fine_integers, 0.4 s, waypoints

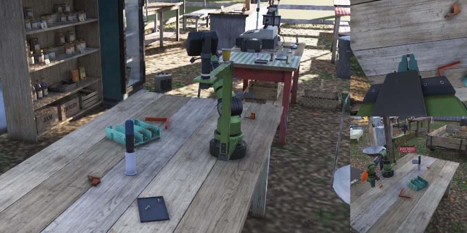R 224 -473 192, -12 0 -99, -6 100 0, 8. Camera -346 1702 771, 32 -89 -33, -94 -34 1
22384,-47334,19236,951,-30161,1,819

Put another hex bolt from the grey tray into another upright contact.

8295,-51333,17189,-2739,-28973,-346,19
